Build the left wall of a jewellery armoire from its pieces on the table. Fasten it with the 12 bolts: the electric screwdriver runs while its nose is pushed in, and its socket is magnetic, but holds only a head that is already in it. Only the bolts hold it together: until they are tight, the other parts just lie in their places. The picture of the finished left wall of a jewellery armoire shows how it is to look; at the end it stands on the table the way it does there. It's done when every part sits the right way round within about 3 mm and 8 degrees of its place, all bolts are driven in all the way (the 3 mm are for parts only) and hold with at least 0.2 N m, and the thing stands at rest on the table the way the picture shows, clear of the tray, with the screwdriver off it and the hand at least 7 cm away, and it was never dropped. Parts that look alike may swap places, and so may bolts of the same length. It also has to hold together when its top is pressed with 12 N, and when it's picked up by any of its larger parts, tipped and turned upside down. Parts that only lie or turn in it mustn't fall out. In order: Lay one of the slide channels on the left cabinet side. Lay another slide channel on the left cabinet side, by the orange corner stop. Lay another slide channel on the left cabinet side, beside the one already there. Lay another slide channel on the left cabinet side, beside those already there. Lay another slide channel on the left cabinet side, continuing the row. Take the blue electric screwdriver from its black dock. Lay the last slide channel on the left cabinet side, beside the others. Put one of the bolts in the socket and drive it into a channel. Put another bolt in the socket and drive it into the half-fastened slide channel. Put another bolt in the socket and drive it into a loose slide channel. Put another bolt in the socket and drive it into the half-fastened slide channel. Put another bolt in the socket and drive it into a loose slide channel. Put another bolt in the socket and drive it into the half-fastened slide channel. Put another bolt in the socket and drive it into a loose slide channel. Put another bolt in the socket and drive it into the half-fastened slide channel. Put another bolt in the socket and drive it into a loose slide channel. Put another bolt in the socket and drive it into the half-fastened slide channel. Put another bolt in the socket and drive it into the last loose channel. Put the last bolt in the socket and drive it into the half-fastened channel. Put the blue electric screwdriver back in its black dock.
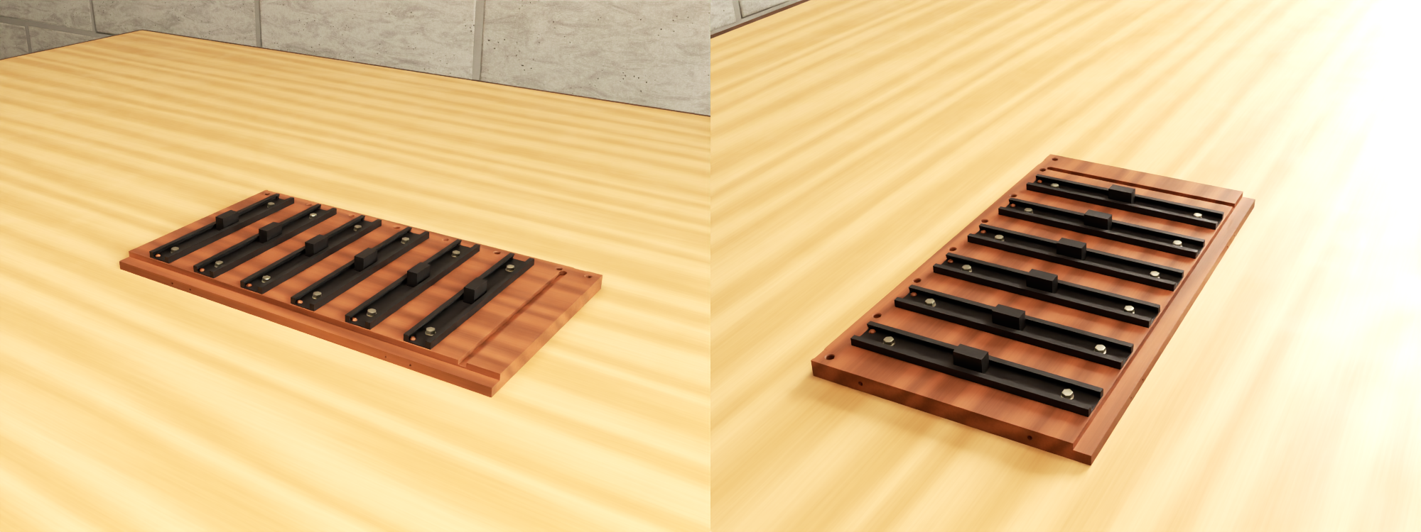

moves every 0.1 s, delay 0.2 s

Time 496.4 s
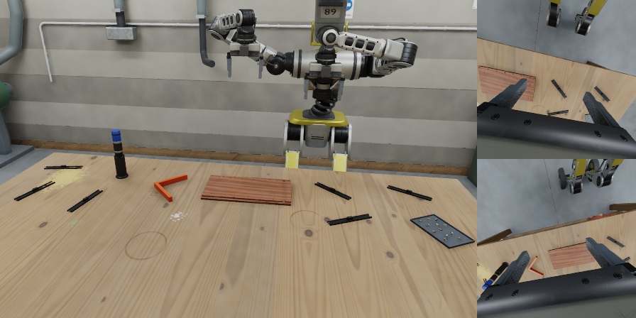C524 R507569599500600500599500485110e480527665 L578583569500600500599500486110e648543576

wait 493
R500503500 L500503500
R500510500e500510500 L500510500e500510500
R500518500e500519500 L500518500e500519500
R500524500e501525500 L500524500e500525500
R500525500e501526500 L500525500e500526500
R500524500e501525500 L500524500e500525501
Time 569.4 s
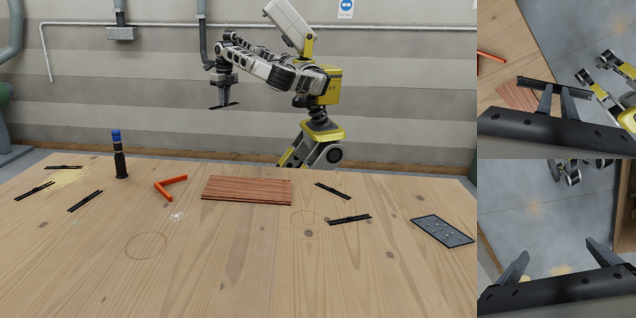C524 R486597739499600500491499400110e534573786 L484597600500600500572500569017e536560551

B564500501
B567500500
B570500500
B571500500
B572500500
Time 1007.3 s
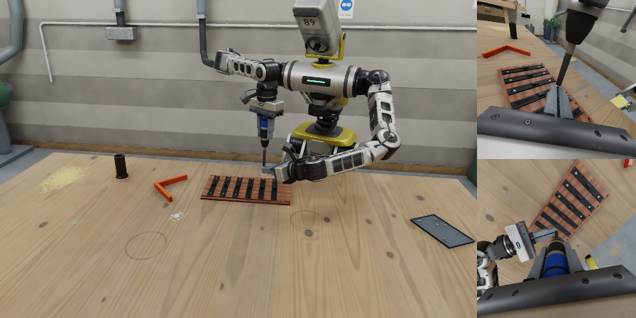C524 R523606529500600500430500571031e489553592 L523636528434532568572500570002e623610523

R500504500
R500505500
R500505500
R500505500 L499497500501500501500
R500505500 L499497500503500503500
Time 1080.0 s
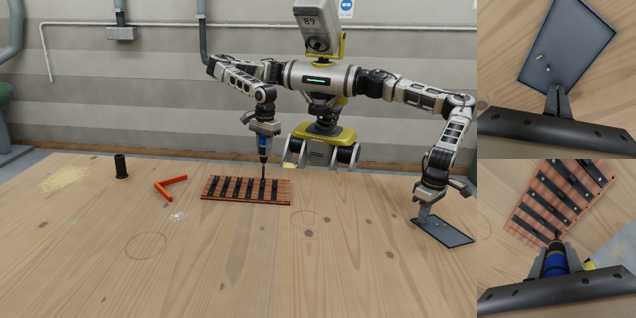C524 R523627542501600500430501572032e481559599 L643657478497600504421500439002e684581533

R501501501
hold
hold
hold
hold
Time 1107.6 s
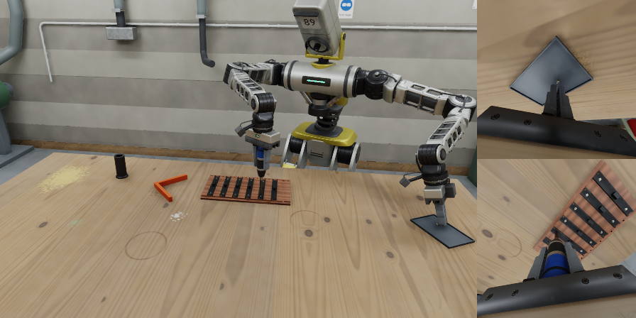C524 R520627514501600500430501572032e498564582 L656654472527594479562500578003e687583536

L497503502505500506500
L497501503506500508500
L496501503507500509500
L497501503507500508500
L497502503506500508500
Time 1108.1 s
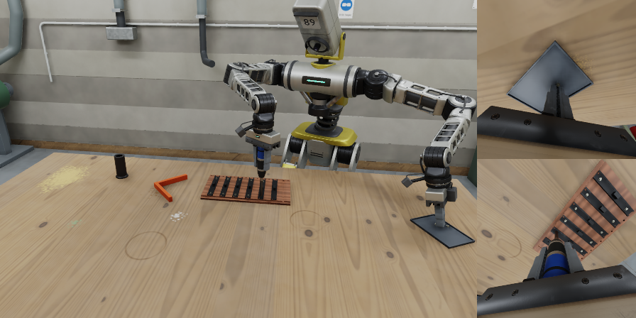C524 R520627514501600500430500572032e498564582 L655656473518597485563500578003e687583536

L498502503505500507500
R501499500 L499501501504500505500
L499501501
L499502501501500501500
R500499500
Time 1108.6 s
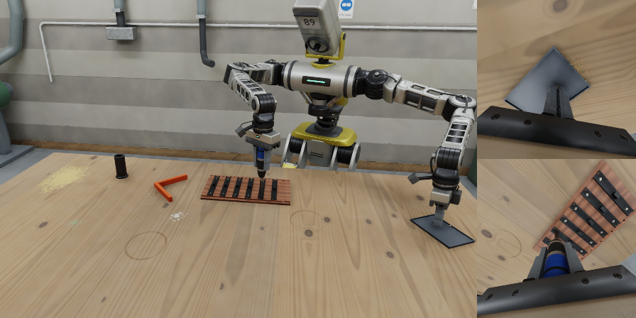C524 R520627514501600500430500572032e498564582 L654657474505600496563500578003e687583536

hold
L500502500500500500497
hold
hold
hold
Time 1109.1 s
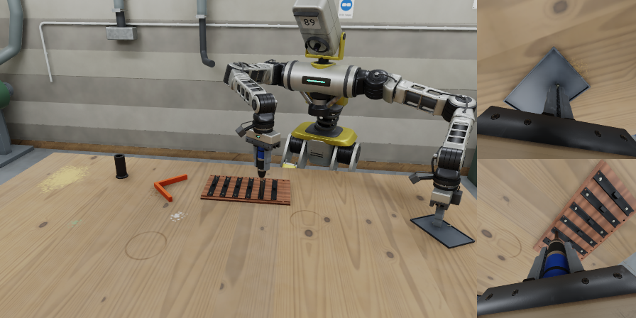C524 R520627514501600500430500572032e498564582 L653657474504600496563500578003e687583536

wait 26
L499500500
R500500500 L499497501
R500501500 L495492502501501501500
R500501500 L488487505503501503500
R500502500 L477486509506501505500
R500504500 L464489514508501508500
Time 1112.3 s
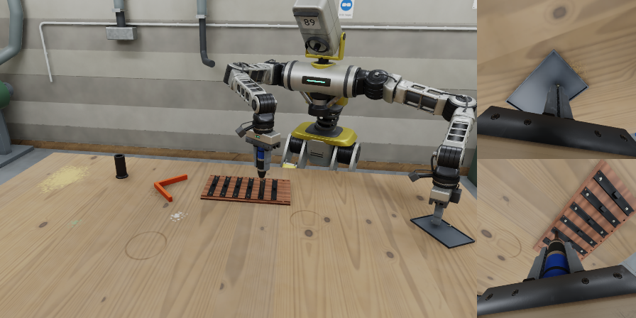C524 R520628514501600500430500572032e498564582 L652654475503600497564500577002e687583536

R500505500 L454492517510501511500e489503490
R500506500 L450493519511501512500
R500506500 L449494520512501512500
R500507500 L449495522512501512500
L449495522512501513500
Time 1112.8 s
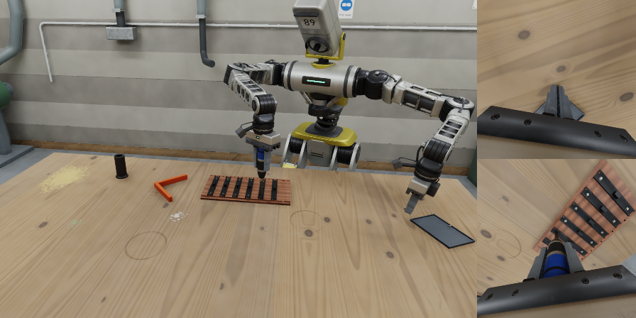C524 R520628514501600500430500572032e498564582 L630649483486598514565499576002e683584532

R500506500 L448495521512501513500
R500506500 L448494520512501513500
L448493519512501512500
L449493519511501512500
L449493519511501513500
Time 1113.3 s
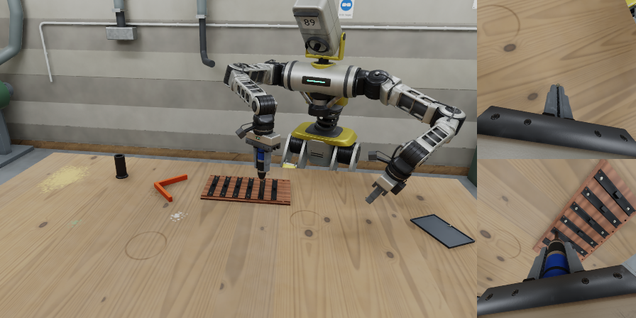C524 R520629514501600500430500572032e498565582 L603646494465587534567498574002e674590527

L450492519512501513500
L450491519512501513500
L450491519511501512500
L449492520511501512500
L449492520512501513500e469514497
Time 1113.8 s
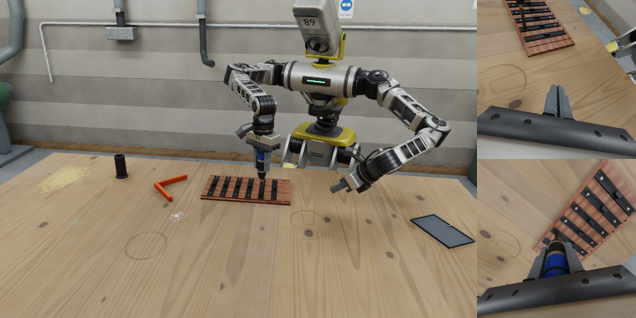C524 R520629514501600500430500572032e498565582 L576642504448567552569498572002e661598522

L450492519512501513500
L453492517511501512500
L457492517510501511500
L464493513508500509500
L475496509505500506500
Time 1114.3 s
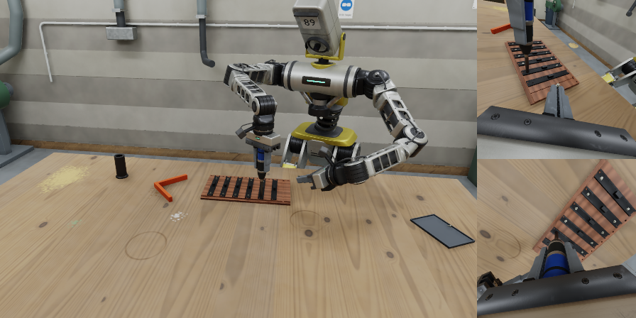C524 R520629514501600500430500572032e498565582 L549637514437542565571499570002e643606521

L486499505503500503500
hold
L499500500
hold
hold
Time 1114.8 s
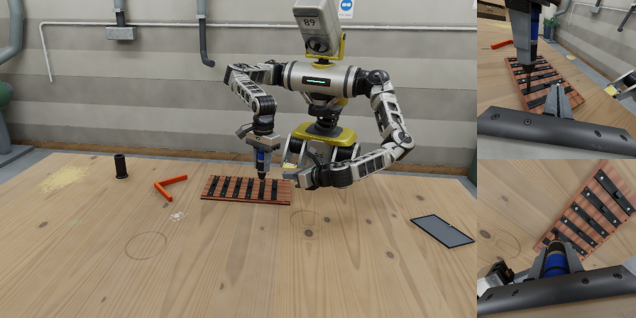C524 R520629514501600500430500572032e498565582 L540636518434532568572500570002e634610523

hold
hold
hold
hold
hold
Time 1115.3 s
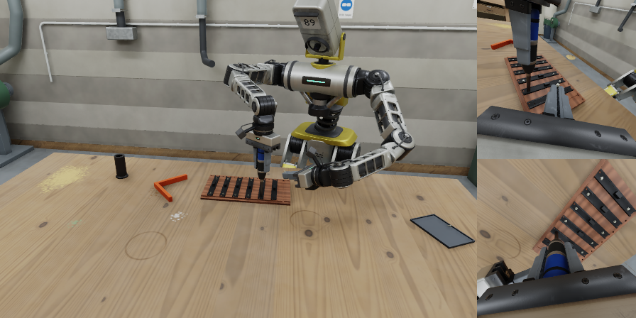C524 R520629514501600500430500571032e498565582 L540636518434532568572500570002e634610523

hold
hold
hold
hold
hold
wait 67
